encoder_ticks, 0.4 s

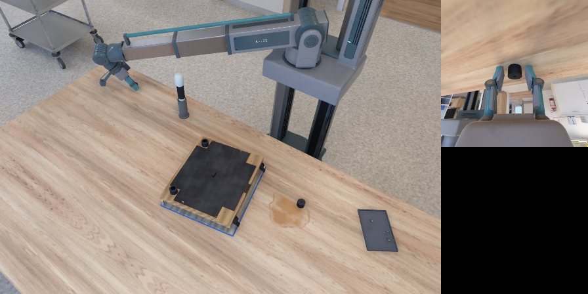R joints 54 83 194 197 -14 -103 144, 450 -654 20, -40 15 -90, -34 -94 0, 42. Torso joints 605. Base. Camera 1215 450 1032, -52 -40 -76, -59 80 -2
2668,2989,194,197,1886,873,3691,42,605,0,0,2048

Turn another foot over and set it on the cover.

2668,2989,193,197,1886,873,3691,2,605,0,0,2048
